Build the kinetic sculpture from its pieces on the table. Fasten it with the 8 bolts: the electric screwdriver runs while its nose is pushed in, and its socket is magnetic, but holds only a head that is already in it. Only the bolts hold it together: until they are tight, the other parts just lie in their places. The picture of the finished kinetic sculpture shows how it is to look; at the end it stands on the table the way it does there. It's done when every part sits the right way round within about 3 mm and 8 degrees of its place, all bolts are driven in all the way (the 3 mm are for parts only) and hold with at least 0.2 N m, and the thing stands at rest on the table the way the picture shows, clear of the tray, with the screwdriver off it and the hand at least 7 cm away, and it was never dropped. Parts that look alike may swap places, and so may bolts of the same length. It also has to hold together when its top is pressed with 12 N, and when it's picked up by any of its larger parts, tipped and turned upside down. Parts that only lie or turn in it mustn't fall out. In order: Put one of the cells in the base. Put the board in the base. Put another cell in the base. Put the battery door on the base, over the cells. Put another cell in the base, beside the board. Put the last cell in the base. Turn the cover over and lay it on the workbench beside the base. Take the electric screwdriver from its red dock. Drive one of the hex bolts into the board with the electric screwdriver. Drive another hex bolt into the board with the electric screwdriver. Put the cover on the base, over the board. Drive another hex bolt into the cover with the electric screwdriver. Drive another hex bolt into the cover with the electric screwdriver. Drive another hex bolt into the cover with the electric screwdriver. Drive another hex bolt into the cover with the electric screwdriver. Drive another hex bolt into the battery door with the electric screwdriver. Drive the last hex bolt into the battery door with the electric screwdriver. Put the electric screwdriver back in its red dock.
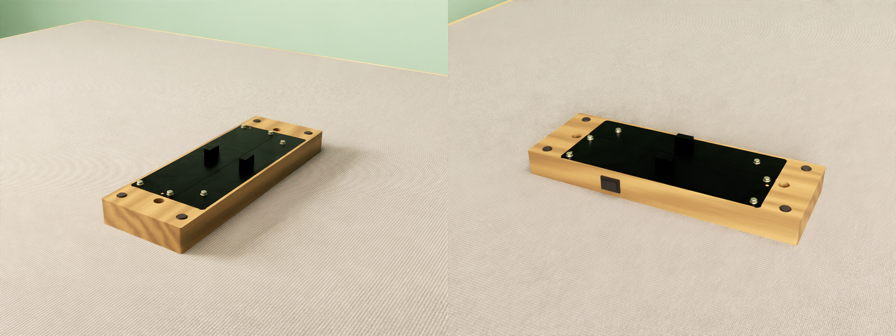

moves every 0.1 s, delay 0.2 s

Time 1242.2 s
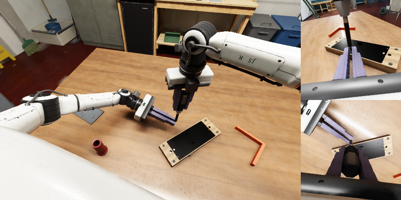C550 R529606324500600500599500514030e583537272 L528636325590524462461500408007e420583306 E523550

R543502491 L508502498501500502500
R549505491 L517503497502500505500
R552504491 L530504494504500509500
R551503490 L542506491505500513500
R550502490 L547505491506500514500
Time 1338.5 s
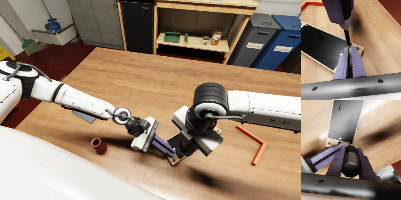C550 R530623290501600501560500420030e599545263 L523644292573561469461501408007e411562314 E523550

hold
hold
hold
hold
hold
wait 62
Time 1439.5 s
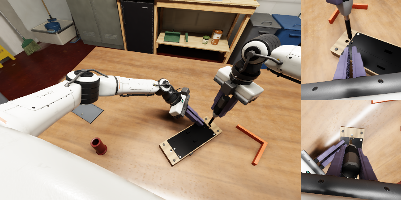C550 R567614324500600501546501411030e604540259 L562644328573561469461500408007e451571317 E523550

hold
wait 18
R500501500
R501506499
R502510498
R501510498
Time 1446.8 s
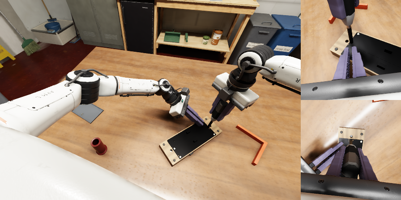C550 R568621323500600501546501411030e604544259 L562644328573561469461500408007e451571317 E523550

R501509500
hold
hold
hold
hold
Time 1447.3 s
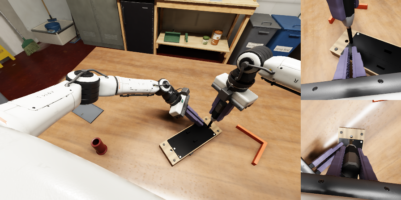C550 R568621324500600501546501411030e604544259 L562644328573561469461500408007e452571317 E523550

hold
hold
hold
hold
hold
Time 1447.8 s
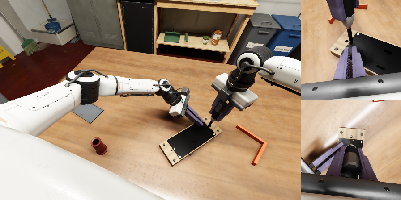C550 R568621324500600501546501411030e604544259 L562644328573561469461500408007e452571317 E523550

hold
hold
hold
hold
hold
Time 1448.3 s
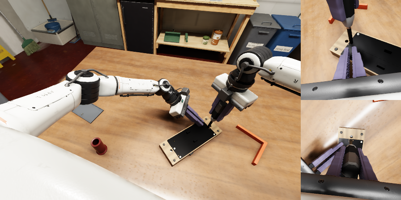C550 R568621324500600501546501411030e604544259 L562644328573561469461500408007e452571317 E523550

hold
hold
hold
hold
hold
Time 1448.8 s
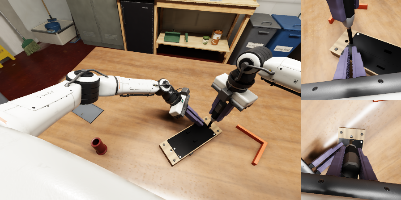C550 R568622324500600501546501411030e604544259 L562644328573561469461500408007e452571317 E523550

hold
hold
hold
hold
hold
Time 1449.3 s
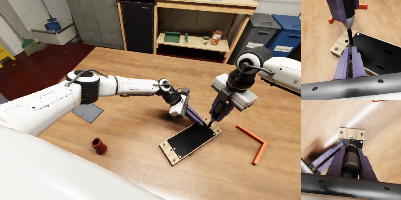C550 R568622324500600501546501411030e604544259 L562644328573561469461500408007e452571317 E523550

hold
hold
hold
hold
hold
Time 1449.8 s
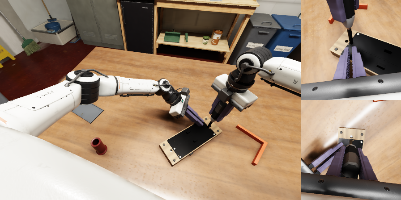C550 R568622324500600501546501411030e604544259 L562644328573561469461500408007e452571317 E523550

hold
hold
hold
hold
hold
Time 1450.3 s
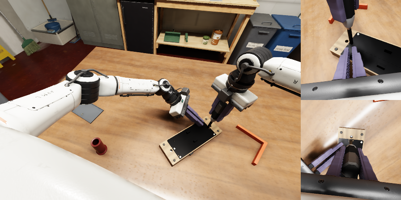C550 R568622324500600501546501411030e604544259 L562644328573561469461500408007e451571317 E523550

hold
hold
hold
hold
hold
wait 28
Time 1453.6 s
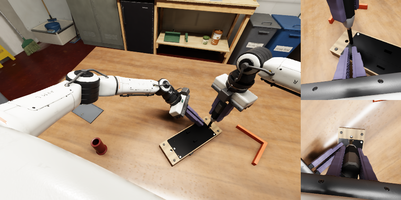C550 R568622324500600501546501411030e604544259 L562644328573561469461500408007e452571317 E523550

hold
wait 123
R501504499
R501502499
R501499499
R501497500
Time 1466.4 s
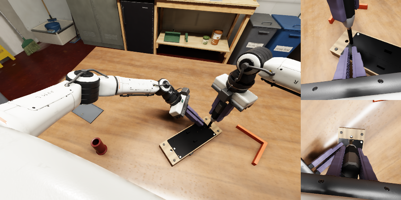C550 R568621323500600501546501411030e605544258 L562644328573561469461500408007e451571317 E523550

R501493500
R501486500
R500483500 L497498500
R499487500e500490501 L495491502
R499492500 L489479505
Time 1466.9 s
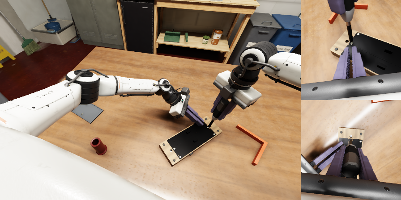C550 R568617323500600501546501411030e605541258 L561643328573561469461500408007e451571317 E523550

L479469507500500501505
L467471508501499503500
L458483507503496507500
L453494506504493510500
L451499507503492512500
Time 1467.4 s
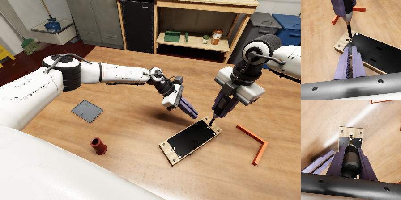C550 R568614323500600501546501411030e605539258 L547631331571566473465500407012e435558322 E523550

L450502508503492513500e472465500
L448502508503492513500
L447501507502492513500
L446501508502491513503
L446501508502491513500
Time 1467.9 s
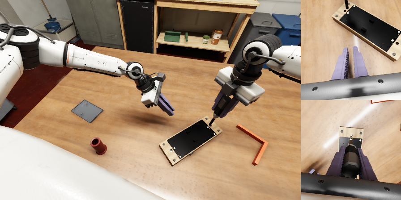C550 R568614323500600501546501411030e605539258 L520630336557581488480500402012e418540321 E523550

L447502508501491513500
L446502507500490513500e473494487
L445502506500488512503
L445502506500487511494e469503482
L447501507500487511500
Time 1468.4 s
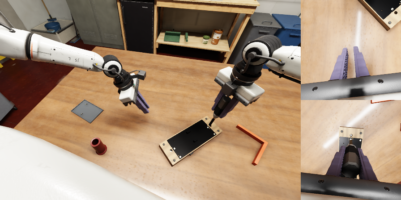C550 R568615323500600501546501411030e605539258 L490632339538592500500500400015e403534314 E523550

R500499500 L446501506499486510500
L446501505498485509504
L446500504498484508500e475506477
L446500504498483508500
L446501504497482507500
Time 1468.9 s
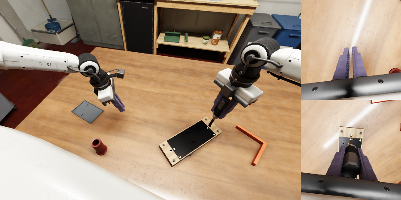C550 R568615323500600501546501411030e605539258 L461632343521597506527500404009e388536302 E523550

L447502505497482507500
L447505505497482506500
L447505506496481506500
L447505506496481506500
L449504505496481505500
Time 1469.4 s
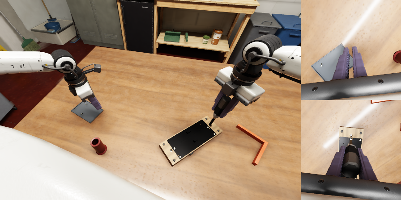C550 R568614323500600501546501411030e605539258 L431633345508600505558499419009e378538291 E523550

L457507503496484504500
L467513502497487503500
L479521502498491503500
L489527502
L496525501
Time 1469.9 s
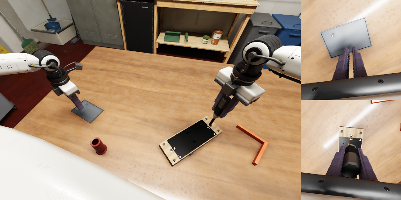C550 R568614323500600501546501411030e605539258 L411639347501600500578499438009e376539288 E523550

L499518500
L500510499
L500504499
hold
hold
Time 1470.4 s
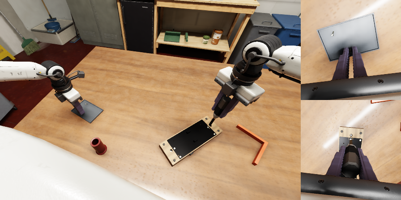C550 R568614323500600501546501411030e605539258 L410648347500600500579500438009e379540292 E523550

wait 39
L500500500500499500500
L499504500500496500500
L498508500500493500500
L499509500500494500500
L500507500
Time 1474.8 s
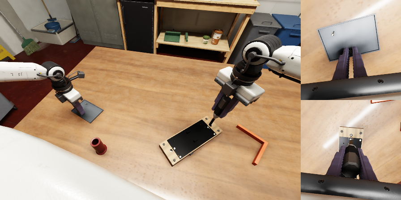C550 R568614323500600501546501411030e605539258 L409649347500600500582500443009e379541292 E523550

hold
L500501499
L500500500500500500497
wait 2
L500500500500500500505
hold
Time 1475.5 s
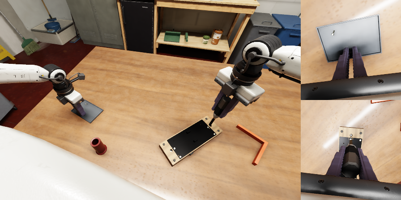C550 R568614323500600501546501411030e605539258 L409651348500600500583500445009e380541293 E523550

L500500500500500500505
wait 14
L500499500
L500493502
L501489506
L503494510
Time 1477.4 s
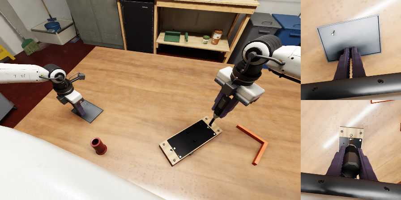C550 R568614323500600501546501411030e605539258 L409650348500600500583500445006e379541293 E523550

L505502512
L504507508
L502508504501500500515
L500505501501500500505
L500501500
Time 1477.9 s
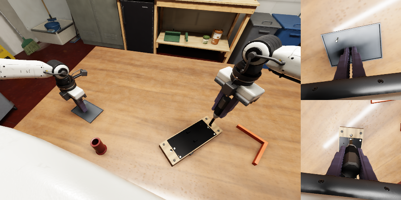C550 R568614323500600501546501411030e605539258 L411651352500600500583500445006e382541297 E523550

hold
hold
hold
hold
hold
hold
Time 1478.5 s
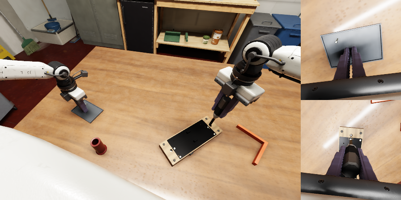C550 R568614323500600501546501411030e605539258 L411651352500600500583500445011e382541297 E523550

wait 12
L500500500500500500497
L499495499500500500506
L498489498
L496489495
L494495491
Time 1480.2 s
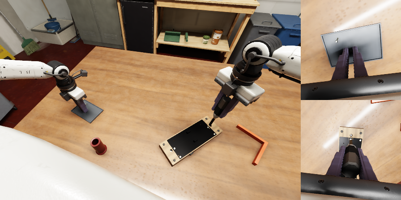C550 R568614323500600501546501411030e605539258 L411649352500600500583500445007e381541295 E523550

L494499492
hold
hold
hold
hold
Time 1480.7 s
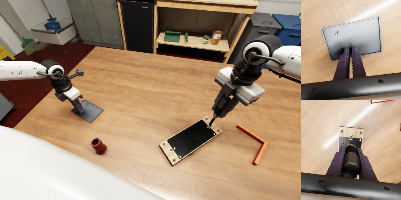C550 R568614323500600501546501411030e605539258 L409647349500600500583500445007e379541292 E523550

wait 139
L500503499500501500500
L499507498500502500500
L498509498500502500500
L498509499
L499506500
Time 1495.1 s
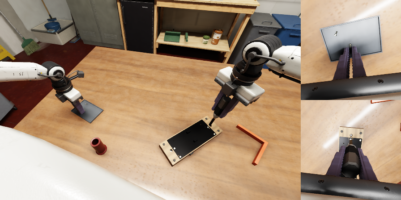C550 R568614323500600501546501411030e605539258 L409650349500600500582500443007e379541293 E523550

hold
L500501500500501500500
L500501500500501500493
hold
hold
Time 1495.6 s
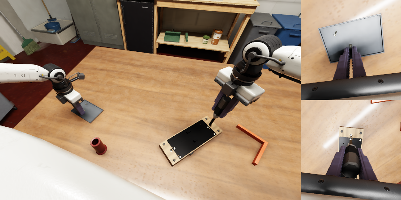C550 R568614323500600501546501411030e605539258 L408651349500600500582500442007e380541293 E523550

hold
hold
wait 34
R500496500 L500498500
R499490499 L500491500
R493483499 L504481499500501499500
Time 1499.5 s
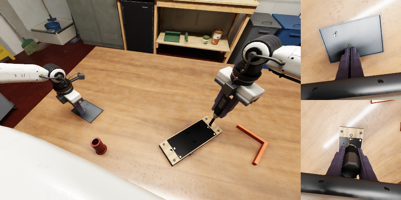C550 R568614323500600501546501411030e605539258 L408651349500600500582500442002e380541293 E523550

R480479498 L511469498502505498500
R466479498 L522468496503511497500
R458484496 L538479492505518495500e495495492
R454490496 L550491489507524493500
R453492498 L556496487507526491500
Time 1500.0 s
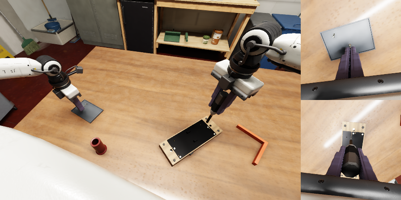C550 R558605322500600501546501411030e600534262 L416639348504600504574500433002e376539287 E523550

R453492499 L557498487506526489500
R453490498 L557498490505526488500
R455490497 L557497490505525487500
R461491496 L557497488504523485500
R470493497 L557497486503521483500e510501514
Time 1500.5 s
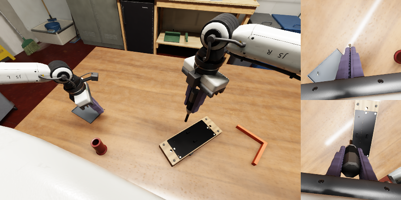C550 R532602321500600501546500411030e586532271 L446638341525596509534500406002e378540291 E523550

R480496498 L557496487502520481500
R488498499 L557496487501518480500
R495499500 L556498486500516478500
L556498486499515477500
R500499500 L555498486497514475500
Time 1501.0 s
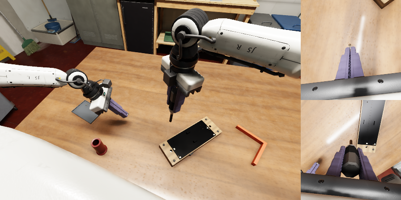C550 R520600320500600501546501411030e579532273 L477636333557582497496499400002e385545300 E523550

L555498485496512475500
L554497486495511474500e528541512
L552496486494511475500
L546496487493510477500
L537497488494508481500
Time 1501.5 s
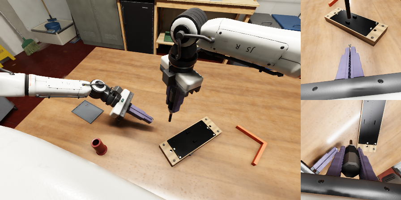C550 R520599320500600501546501411030e579532273 L507635325584548475471500404002e400564307 E523550

L523500492496505487500
L512502496498502494500
L504502498499500498500
hold
L500500500
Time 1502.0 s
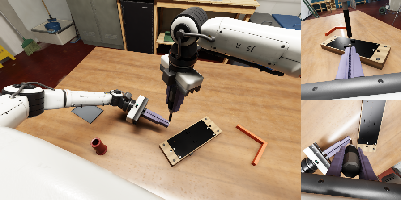C550 R520599320500600501546501411030e579531273 L521634321590524462461500408002e412576307 E523550

hold
hold
hold
hold
hold
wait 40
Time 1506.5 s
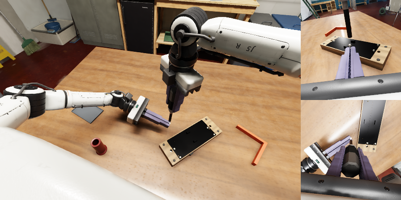C550 R520599320500600501546501411030e579532273 L521634321590524463461500408002e412576307 E523550

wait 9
R500501500
R501507501
R502511502
R503510502
R502508502
R500505500
R499503499
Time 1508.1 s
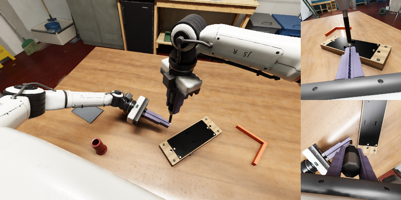C550 R521604320500600501546501411030e579534273 L521635321590524463461500408002e412576307 E523550

R500502499 L500499500
R500502500
hold
hold
hold
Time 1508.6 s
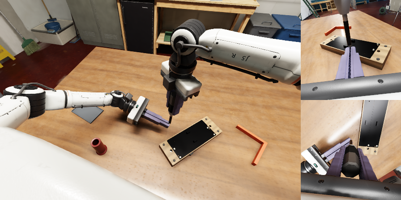C550 R521605321500600501546501411030e579535273 L521635321590524463462500408002e412576307 E523550

hold
hold
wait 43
R500500499
hold
R500501499
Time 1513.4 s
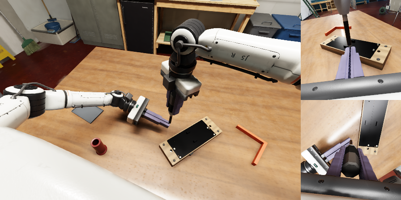C550 R521605320500600501546501411030e579534273 L521635321590524463461500408002e412576307 E523550

R500502499500498500500
R500503500500492500500
R501503500500484500500
R501502500500478500500
R501502499500475500500
